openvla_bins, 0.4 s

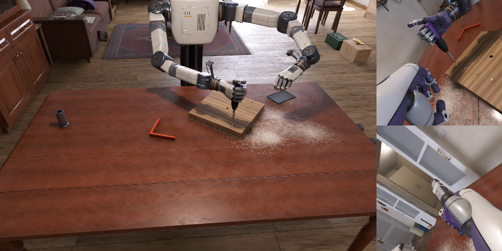R 278 -178 1194, 100 -8 3, 7 63 -77, 0, tips 67 95 79, 22 47 82, 5 45 81, -11 41 79, -29 52 81. L 450 -171 1308, -23 83 50, 81 -12 58, 6, tips 17 -32 107, 18 -62 107, 7 -44 75, -10 -40 66, -21 -39 60. Base. Camera 856, 0 -78 -62

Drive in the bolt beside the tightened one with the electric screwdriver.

129 126 129 128 128 128 0 128 128 128 128 128 128 128 128 128 128 128 128 128 128 128 128 128 128 128 128 128 15 128 128 128 128 128 128 128 128 128 128 128 128 128 128 128 128 128 128
